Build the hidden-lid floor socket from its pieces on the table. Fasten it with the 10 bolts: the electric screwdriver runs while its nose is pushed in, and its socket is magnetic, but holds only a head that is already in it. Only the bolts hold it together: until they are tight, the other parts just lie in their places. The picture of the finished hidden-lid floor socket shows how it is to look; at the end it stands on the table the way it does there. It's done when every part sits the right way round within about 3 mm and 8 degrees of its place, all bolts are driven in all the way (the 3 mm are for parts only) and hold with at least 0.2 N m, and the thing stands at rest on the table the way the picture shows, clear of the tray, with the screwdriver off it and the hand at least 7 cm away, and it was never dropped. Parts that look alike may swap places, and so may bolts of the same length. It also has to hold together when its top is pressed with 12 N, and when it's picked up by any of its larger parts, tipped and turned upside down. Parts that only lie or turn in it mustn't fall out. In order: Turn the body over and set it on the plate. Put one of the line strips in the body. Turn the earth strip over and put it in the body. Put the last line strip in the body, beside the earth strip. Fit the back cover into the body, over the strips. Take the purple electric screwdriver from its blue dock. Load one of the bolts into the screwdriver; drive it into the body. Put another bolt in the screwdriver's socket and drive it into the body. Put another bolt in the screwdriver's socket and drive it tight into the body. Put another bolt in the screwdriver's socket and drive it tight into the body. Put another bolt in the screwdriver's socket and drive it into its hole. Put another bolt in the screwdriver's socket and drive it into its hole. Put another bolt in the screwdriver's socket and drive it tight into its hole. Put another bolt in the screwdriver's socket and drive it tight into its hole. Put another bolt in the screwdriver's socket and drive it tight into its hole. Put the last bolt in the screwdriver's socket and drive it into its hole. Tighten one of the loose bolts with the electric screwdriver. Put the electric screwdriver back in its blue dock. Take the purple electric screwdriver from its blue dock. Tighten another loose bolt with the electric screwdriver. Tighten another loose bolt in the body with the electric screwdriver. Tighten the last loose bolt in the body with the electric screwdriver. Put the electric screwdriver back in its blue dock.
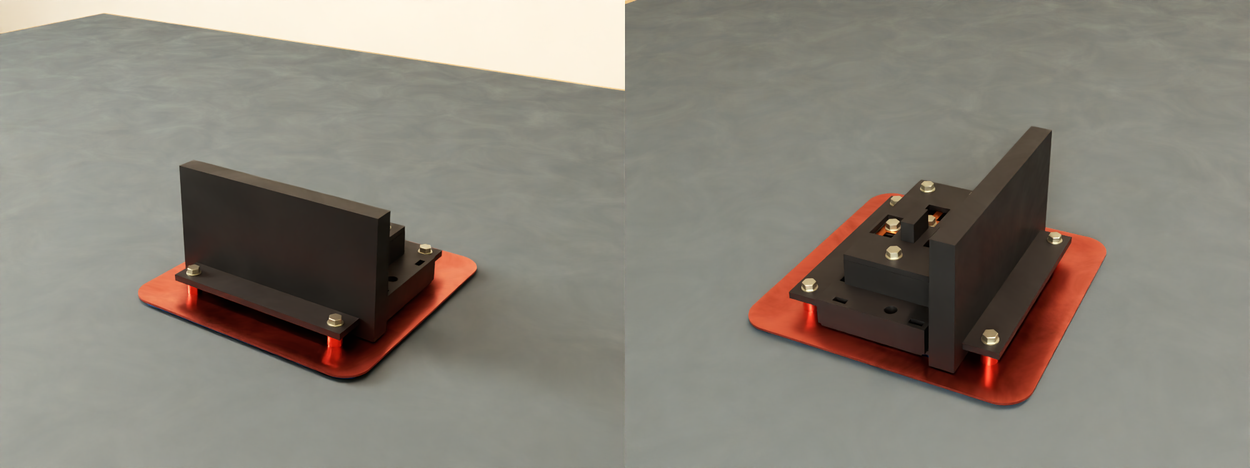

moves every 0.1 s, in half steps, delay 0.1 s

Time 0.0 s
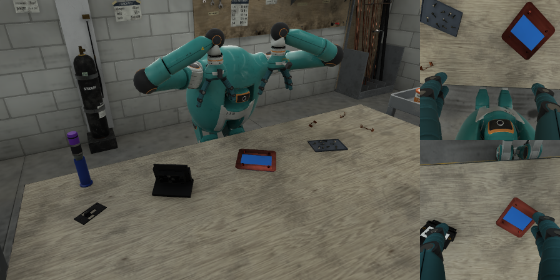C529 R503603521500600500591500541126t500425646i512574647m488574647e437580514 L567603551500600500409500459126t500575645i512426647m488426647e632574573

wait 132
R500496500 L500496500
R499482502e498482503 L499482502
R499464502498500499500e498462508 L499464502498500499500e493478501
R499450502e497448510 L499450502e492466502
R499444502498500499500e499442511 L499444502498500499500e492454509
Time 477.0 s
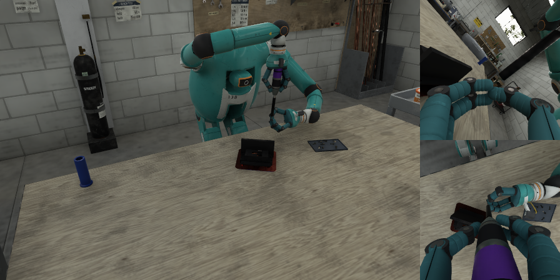C529 R566600544500600500598500521022t500479645i512517645m488520645e493552528 L563638544408491462481426564000t500506628i512496629m488497630e639638638

L518502505
L510500503
hold
hold
hold
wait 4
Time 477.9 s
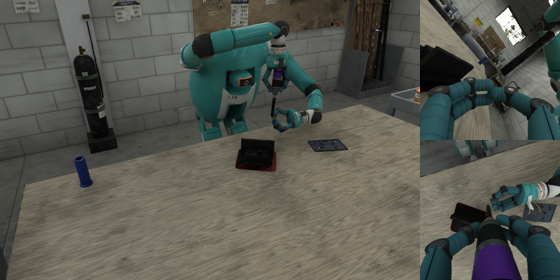C529 R566600544500600500598500521022t500479645i512517645m488520645e493552528 L566639545408491462481426564000t500506628i512496630m488497630e640638639

hold
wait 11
L502500501
R498494496 L505500503t500500499i500499500m500499500
R493492492 L514502508t500503500i500497500m500496500
R483496481e479494497 L530504512500500496500t500507501i500493501m500492500
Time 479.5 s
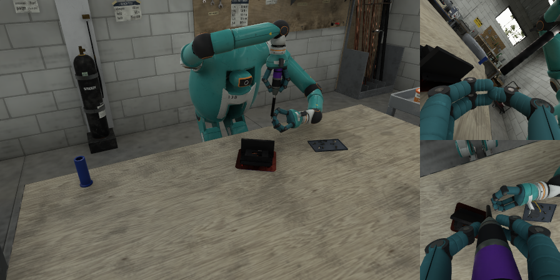C529 R565600543500600500598500521022t500479645i512517645m488520645e493552528 L567639545408491462481426564000t500506628i512496630m488497630e640638640

R470502467 L547504515503500490500e533474519
R456508452499500497500 L561502509507500479500
R444516441e434516486 L569504504511500465500
R441516437 L567502492514502451500i500499500
R439522438501500498500 L567510483519502442500
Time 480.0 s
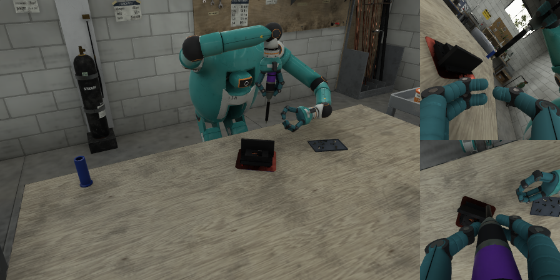C529 R554602531502600500598498521022t500479645i512517645m488520645e478555525 L582641548408513462465428560006t500513629i512489631m488489630e653621642

R441518434 L568512477521502438500
R441516430e443512500 L569512475520502436500
R444522432501500498500 L569510472521502434500
R447532435 L566508468521504434500
R452540438 L564506467523504435500
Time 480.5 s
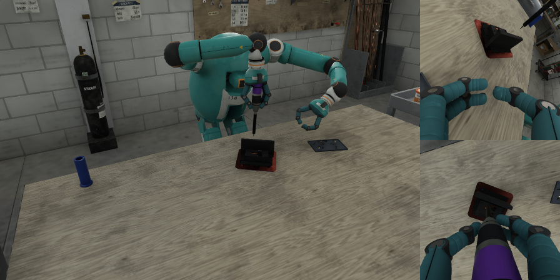C529 R540608514503600501598497521022t500479645i512517645m488520645e465559524 L599645542429564471432446549007t500513629i512489631m488489630e659600632

R455548442 L566508468523504435500
R465552457501500498500e471520502 L562512471522504437500e471452421
R476554473 L554516473523504439500
R488544484 L542520478520504449500
R495532493 L529528484516504459500
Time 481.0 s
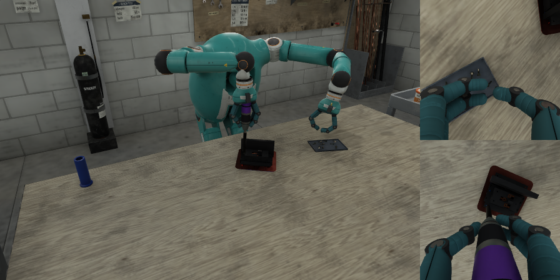C529 R529623501504600502598496521022t500479645i512517645m488520645e456567524 L619649534482598493411487544007t500513629i512489631m488489630e651586608

R500514500 L516528493510504474500
R499504502 L505524498503502486500
L502516501501502494500
L499510502
L500504500500500500500
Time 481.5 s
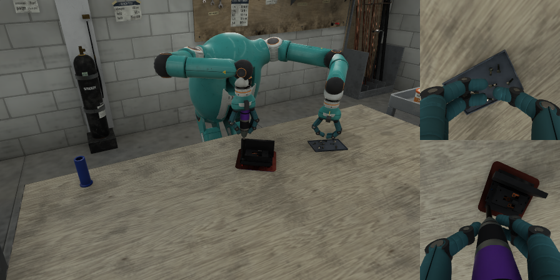C529 R529627500504600502598496521022t500479645i512517645m488520645e456568524 L623655533499600500411500546007t500513629i512489631m488489630e648586603

hold
hold
hold
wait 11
R500500500
R498504499
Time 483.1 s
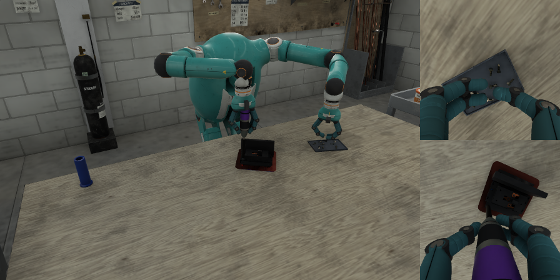C529 R529627500504600502598496521022t500479645i512517645m488520645e456568524 L623656533499600500411500546007t500513629i512489631m488489630e648587603

R498506499
R499504497
R501504498
R501506498
R501506498
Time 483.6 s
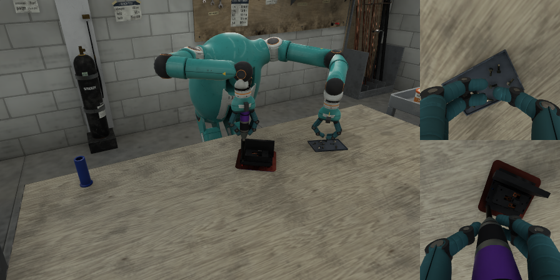C529 R529629500504600502598496521022t500479645i512517645m488520645e456569524 L623656533499600500411500546007t500513629i512489631m488489630e648587603

R500504500
R497504501
R498504499
R500504500
R500504500
